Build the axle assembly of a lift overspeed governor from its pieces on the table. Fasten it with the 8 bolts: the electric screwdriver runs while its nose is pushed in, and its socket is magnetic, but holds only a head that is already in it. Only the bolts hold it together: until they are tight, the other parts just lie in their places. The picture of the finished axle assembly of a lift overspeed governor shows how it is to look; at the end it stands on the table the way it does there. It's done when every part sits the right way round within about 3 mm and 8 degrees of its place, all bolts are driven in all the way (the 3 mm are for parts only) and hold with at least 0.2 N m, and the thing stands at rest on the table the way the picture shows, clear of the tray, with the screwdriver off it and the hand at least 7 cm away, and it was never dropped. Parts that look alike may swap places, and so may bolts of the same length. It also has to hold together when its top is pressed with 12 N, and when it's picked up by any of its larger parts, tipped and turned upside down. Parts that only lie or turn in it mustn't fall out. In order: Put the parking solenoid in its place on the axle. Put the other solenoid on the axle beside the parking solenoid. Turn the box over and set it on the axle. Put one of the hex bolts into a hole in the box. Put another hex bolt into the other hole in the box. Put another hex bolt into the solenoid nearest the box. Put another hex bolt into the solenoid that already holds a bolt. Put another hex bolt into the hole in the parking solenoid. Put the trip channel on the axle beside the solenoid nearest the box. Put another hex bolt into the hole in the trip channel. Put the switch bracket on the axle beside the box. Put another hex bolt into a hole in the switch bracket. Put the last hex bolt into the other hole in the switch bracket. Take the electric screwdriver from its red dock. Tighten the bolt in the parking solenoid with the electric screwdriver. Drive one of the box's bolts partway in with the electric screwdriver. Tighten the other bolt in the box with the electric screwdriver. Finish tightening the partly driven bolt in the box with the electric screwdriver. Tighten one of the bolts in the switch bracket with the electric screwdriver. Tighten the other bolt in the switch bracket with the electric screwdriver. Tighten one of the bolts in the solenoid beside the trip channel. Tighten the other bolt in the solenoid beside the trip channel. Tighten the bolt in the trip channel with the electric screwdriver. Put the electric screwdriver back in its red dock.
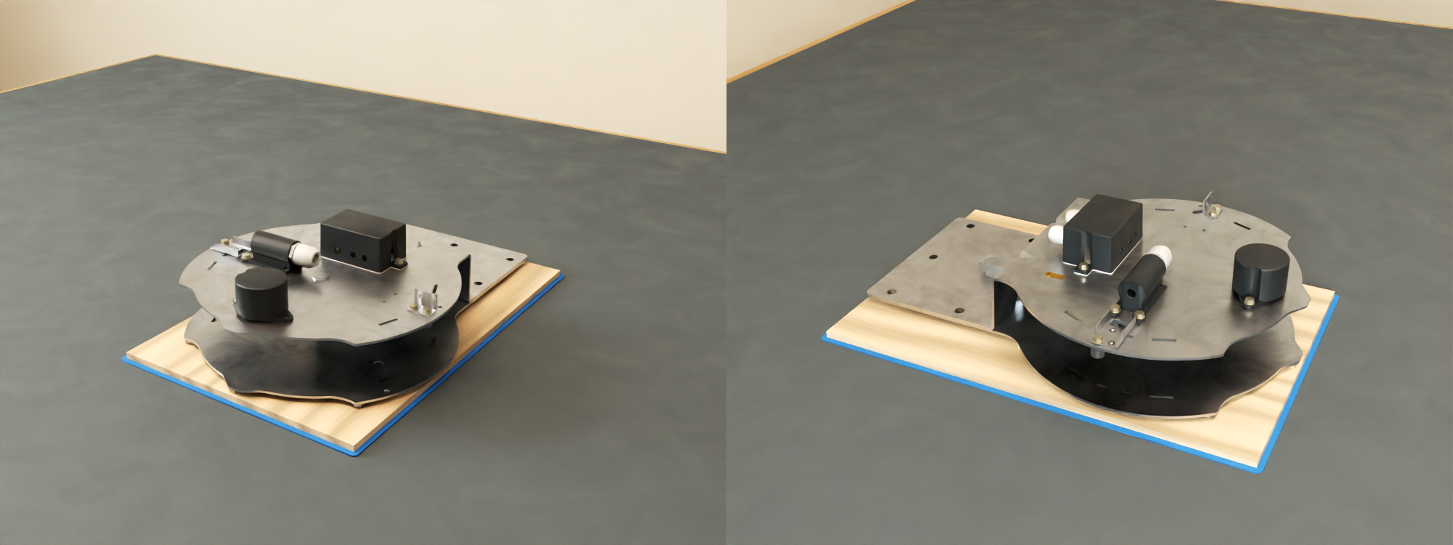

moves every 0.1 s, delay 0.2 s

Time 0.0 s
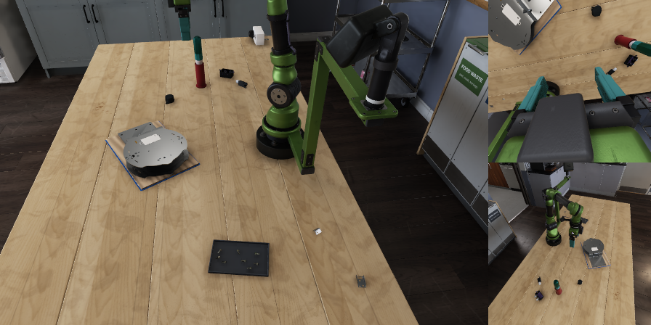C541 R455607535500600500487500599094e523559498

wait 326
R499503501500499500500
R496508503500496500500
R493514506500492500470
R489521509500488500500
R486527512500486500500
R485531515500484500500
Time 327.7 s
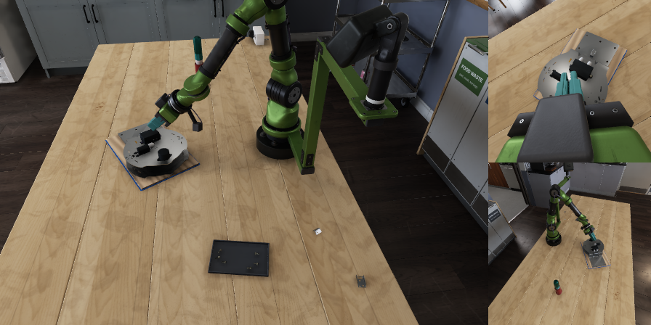C541 R430656472433572516522498598006e520560483

R493501501499490490500
R493501501499489489500
R493501501500488489500
R493503500500488488500
R493504500501487488500
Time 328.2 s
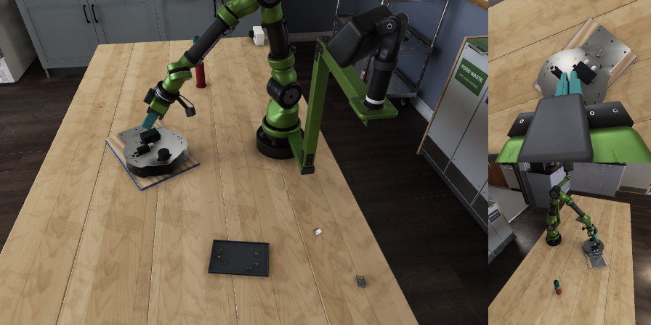C541 R425656473447585502502498600006e516561487

R493504500502487488500e479506510
R494504500502487488500
R494505502502487488500
R493506502503487488500
R492508502504488488500
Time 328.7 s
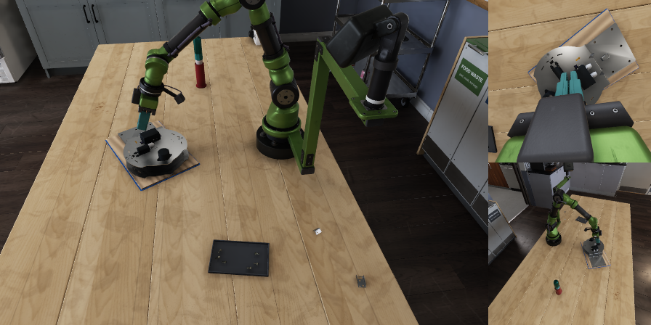C541 R421658473470595494475498597006e504564491

R492510502505488489500
R492510502505488489500
R493510502505489490500
R494509503504491492500
R495509503504492494500
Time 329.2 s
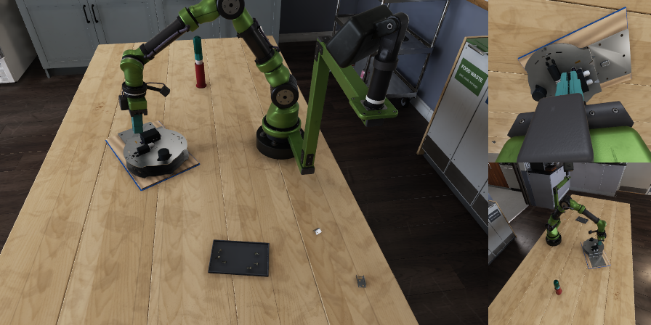C541 R417663474491600498455498589006e490573492

R497509502503494496500
R498509501502497497500
R499505500501499499500
hold
hold
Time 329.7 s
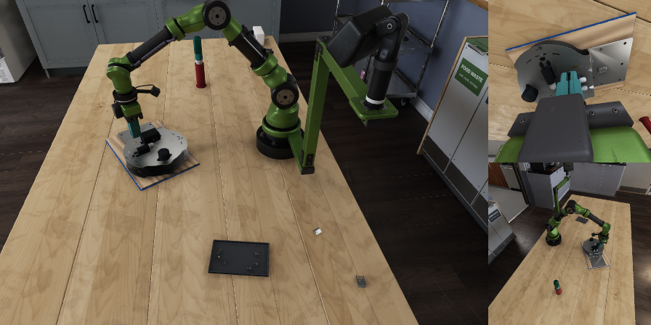C541 R415667475500600503446498584006e484577490

hold
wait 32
R500503500
R499509499
R499512499
R500511500
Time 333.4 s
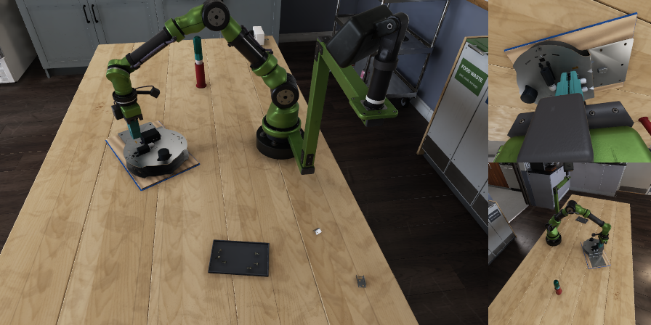C541 R415668475500600503445497584006e483578490

R500509500
R500506500
R500503500
R500503500
R500503500
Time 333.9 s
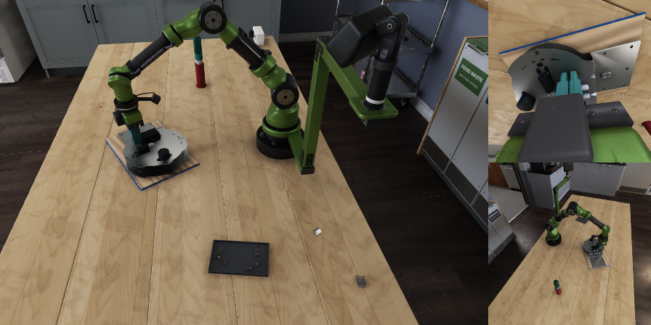C541 R415673475500600503445497584006e482579490

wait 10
R500502500
R500500500
R500498500
hold
R501498501
R501499501
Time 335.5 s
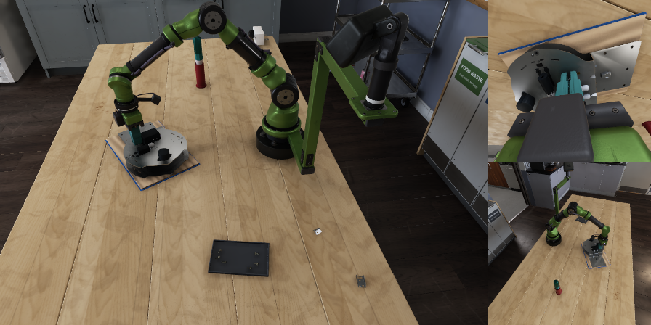C541 R415673475500600503446497584006e482579490

R500501500
R500502500
R500502500
R500503500
hold
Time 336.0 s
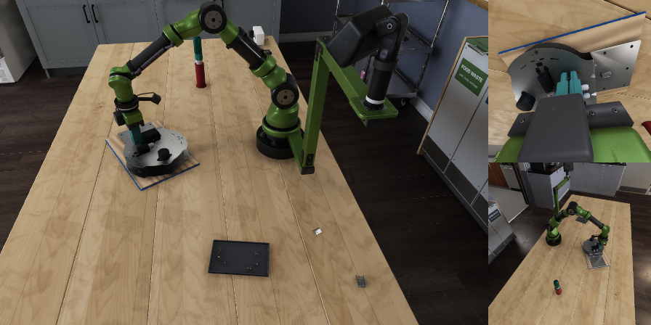C541 R415673475500600503445497584006e482579490

R500501500
hold
hold
hold
Re501500493
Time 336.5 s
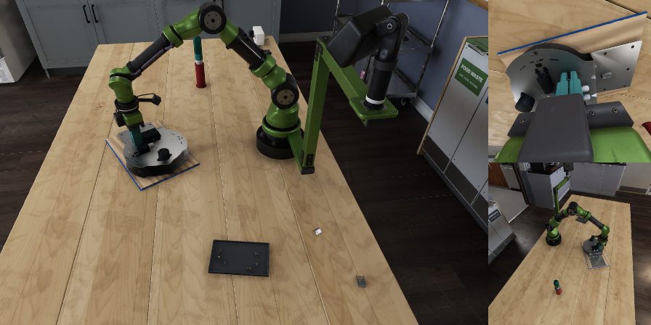C541 R415674475500600503445497584006e481579490

hold
hold
R500500500
hold
hold
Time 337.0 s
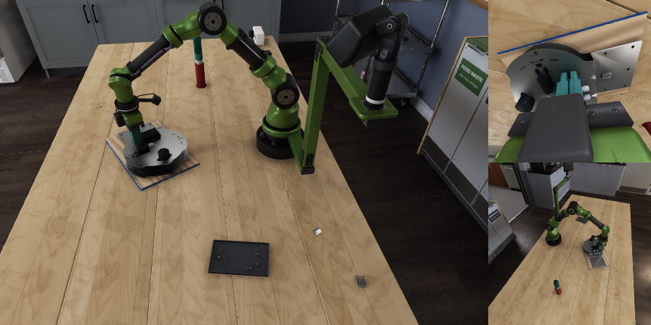C541 R415674475500600503446497584006e482579489

hold
hold
R500501500
R500503500
R500504500
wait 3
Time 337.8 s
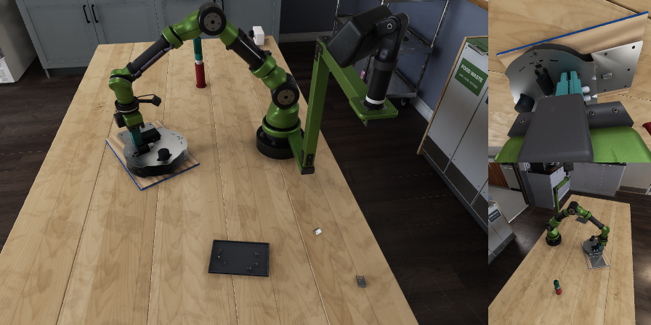C541 R415675475500600503446497584006e481579489

hold
R501502500
hold
R501502501
R500502501
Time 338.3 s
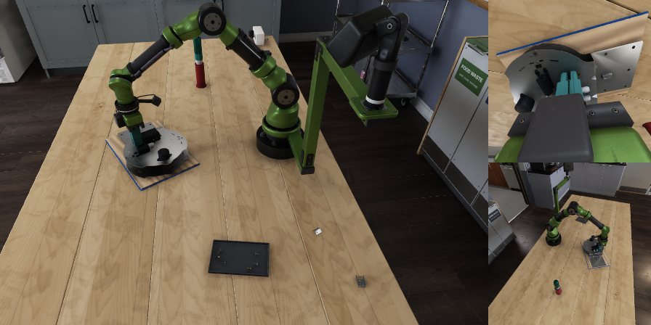C541 R415675475500600503446497584006e482579489

hold
hold
R500502500
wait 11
R500501500
R500501500500500500515
R500500500500500500504
hold
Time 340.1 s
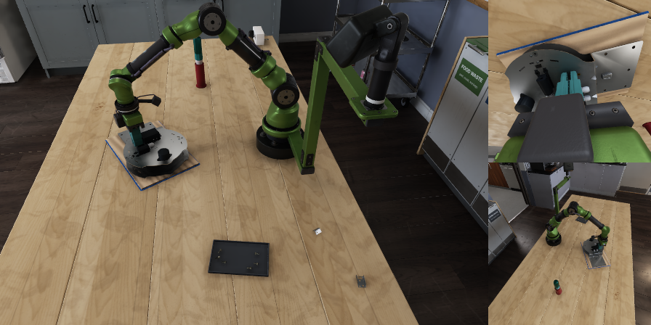C541 R415675475500600503446497584006e481579489

hold
hold
hold
hold
hold
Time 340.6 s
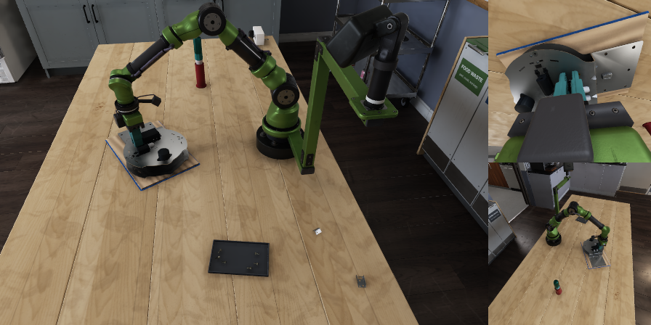C541 R415675475500600503446497584010e481579488

hold
hold
hold
hold
Re500500496
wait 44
R500499500
R499493500
R498485499
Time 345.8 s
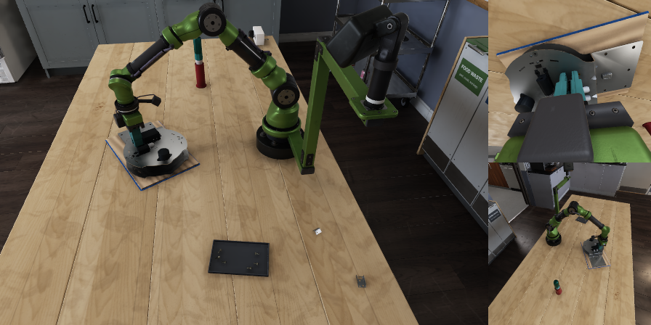C541 R415675475500600503446497584010e482579488

R499481496500499500500
R501481494500497500500
R505485492500494500500
R510489489499492500500
R516491484499489500500
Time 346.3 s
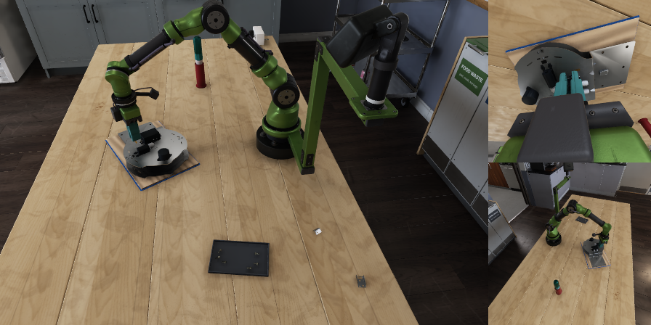C541 R415666473500600503443497582010e485576487

R519490480499485501500
R522490478499483501500
R524490477499483500500
R524490476499482500500
R524491476499482501500
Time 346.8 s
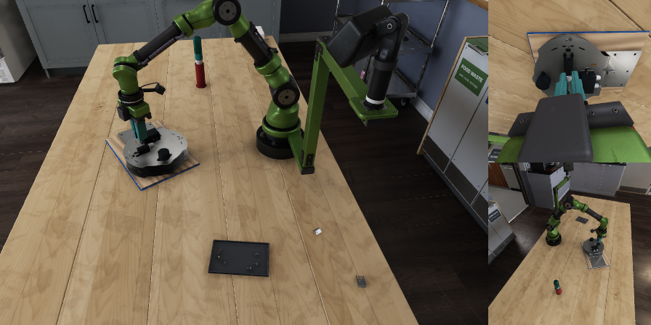C541 R425661463498600501424498565010e494570486

R523492475499482501500
R523494474499482500500
R523495475498482500500
R524495476498482500500
R524495476499482499500
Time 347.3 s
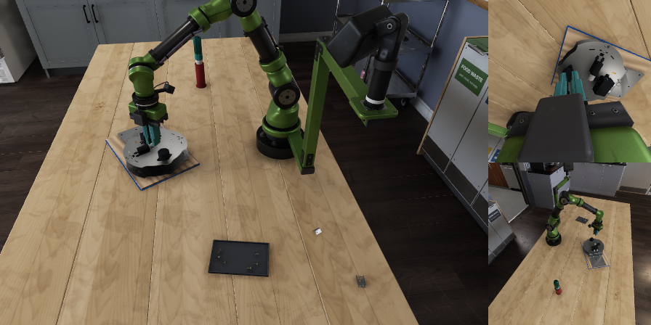C541 R439657450497600498406498535010e502565485

R525495475499483499500
R524496475499483500500
R523497475498482500500
R523499475498482499500
R523500475499482499500
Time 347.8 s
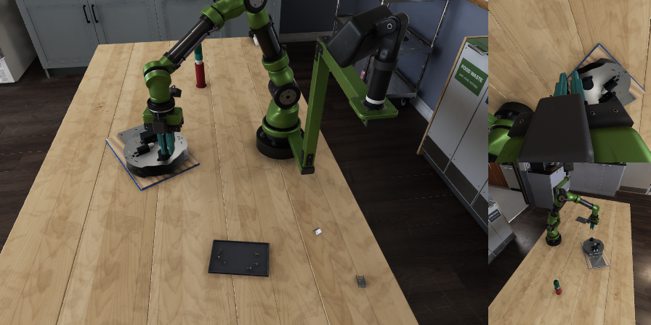C541 R453654435499600494400498497010e508563484

R523499475499482500500
R523498476498482500500
R523499476498482499500
R524500476499482499500
R526502476499482499500
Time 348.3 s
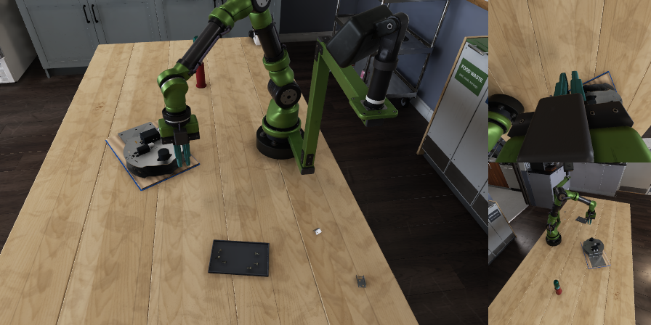C541 R465653423501600492406499467010e509563481

R526503475499483499500
R525504475499483499500
R524504476499482499500
R525506476499482499500
R525507476499482499500
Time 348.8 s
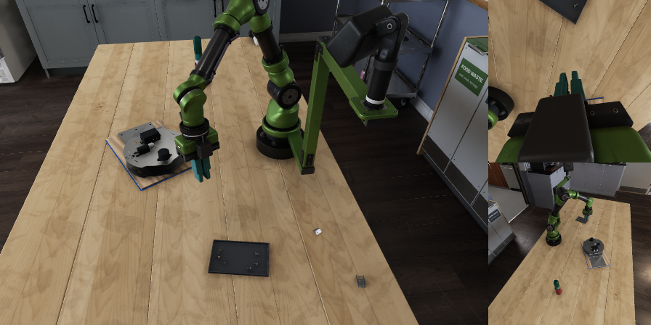C541 R480655408507599492425500434010e507565476

R525509476498482498500
R525512477499482498500
R525516477499482499500
R524518477499483499500
R523519477499483499500
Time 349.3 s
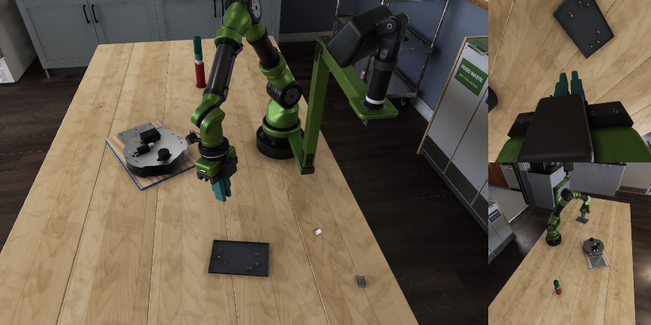C541 R494661395512599494452500412010e501570467

R523521478499482499500
R523524479500482498500
R522527480500484498500
R519526483499486499500
R516522486499489500500
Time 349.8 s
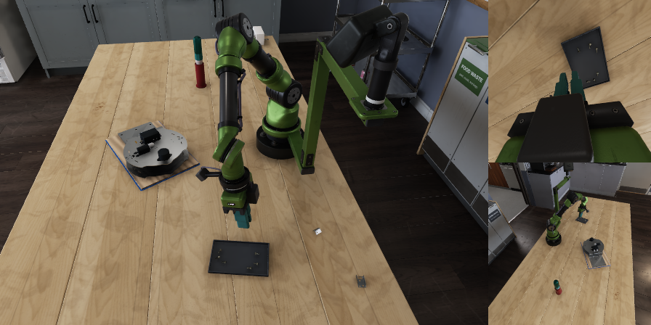C541 R507674383516599498483501401010e497581453

R511517489500492500500
R507512493500495499500
R504506497
hold
R500500500
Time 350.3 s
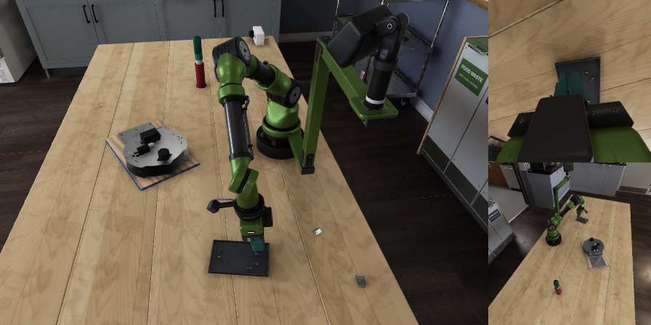C541 R513682378517598500497501400010e496588445

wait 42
R500501499
R501503498
R501505498500499500503
R500505498
R500505499
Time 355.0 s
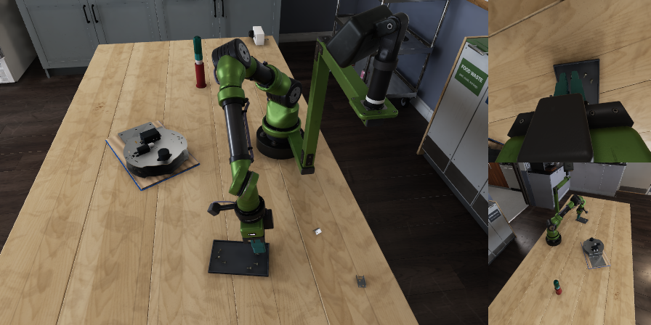C541 R513684377518598500497501400010e496588444

R500505500
R500505500
R500505500
R500505500
R500505500
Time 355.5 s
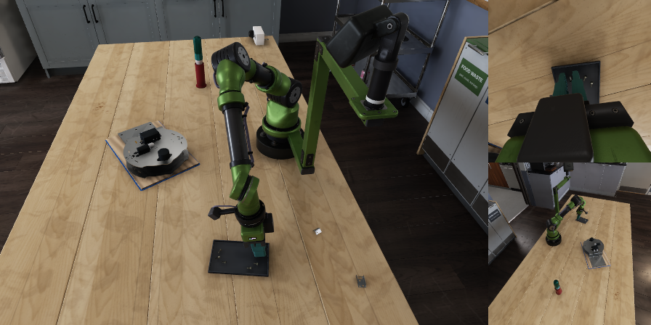C541 R513686377518598500497500400013e496590443

R500505500
hold
R500502500
R500502500
R500500500
